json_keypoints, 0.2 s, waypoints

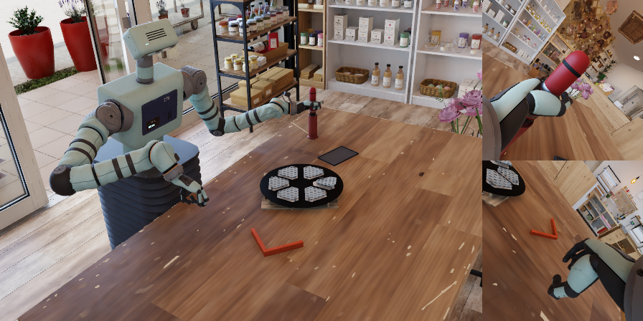R 504 -259 148, 0 0 -100, 98 18 0, 18, tips 14 18 91, 14 60 92, 5 36 62. L 491 595 157, 100 0 -3, 1 -100 8, 0, tips 29 -53 87, 16 -30 59, 4 -29 58. Base. Camera 1436 -1172 1007, -55 68 -48, 80 59 -7
{"right": {"points": [503.6, -259.0, 267.8, 485.2, -262.2, 147.7, 522.5, -255.6, 147.8], "thumb": [13.8, 17.9, 90.7], "index": [14.1, 60.3, 91.8], "middle": [5.4, 36.5, 62.4]}, "left": {"points": [370.7, 595.0, 160.3, 490.7, 585.5, 157.8, 490.6, 605.4, 156.2], "thumb": [29.4, -52.9, 86.5], "index": [16.5, -29.8, 59.0], "middle": [4.4, -29.5, 57.9]}, "base": [0.0, 0.0, 0.000]}

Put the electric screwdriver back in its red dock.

{"right": {"points": [503.5, -259.4, 267.7, 485.0, -262.5, 147.6, 522.6, -255.8, 147.7], "thumb": [13.5, 17.6, 90.5], "index": [14.2, 60.4, 91.7], "middle": [5.4, 36.5, 62.5]}, "left": {"points": [369.6, 594.6, 158.0, 489.6, 585.1, 155.0, 489.4, 605.0, 153.5], "thumb": [28.5, -55.1, 85.5], "index": [18.4, -39.7, 46.8], "middle": [5.0, -39.5, 47.0]}}
